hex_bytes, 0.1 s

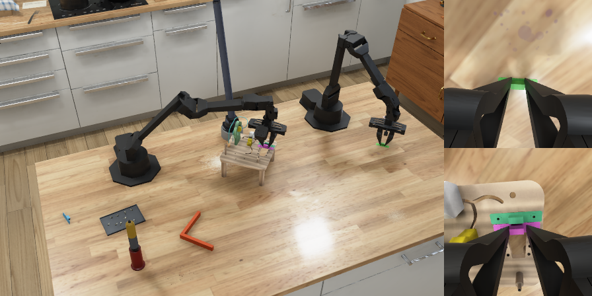R 163 1196 1506, -2 100 -1, 94 1 -35, 23. L 693 1293 1634, 0 100 0, -91 0 42, 17. Camera 1310, -1 63 78, 100 1 0

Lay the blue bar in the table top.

7F97EE7FD8187F27FFA7D7F88137F37EC7F8802D12
